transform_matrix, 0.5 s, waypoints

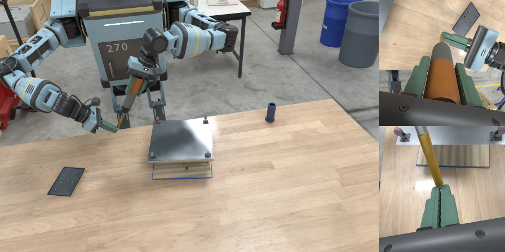R 474 -97 188, -6 71 -71, 100 9 1, 1. L 464 5 342, 6 -50 -87, 13 -86 50, 34. Base. Camera 1445 56 927, -77 12 -62, 18 98 -4
right matrix: -0.070 0.996 -0.059 0.474 0.702 0.091 0.706 -0.097 0.709 0.008 -0.706 0.188; gripper: 0.001
left matrix: 0.990 0.125 0.060 0.464 0.139 -0.856 -0.497 0.005 -0.011 0.501 -0.865 0.342; gripper: 0.034
base: 0.000 0.000 0.000

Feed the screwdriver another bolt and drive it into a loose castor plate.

right matrix: -0.069 0.996 -0.058 0.474 0.703 0.090 0.705 -0.097 0.708 0.008 -0.706 0.188; gripper: 0.000
left matrix: 0.848 -0.528 0.051 0.464 -0.433 -0.746 -0.506 0.004 0.305 0.407 -0.861 0.343; gripper: 0.001
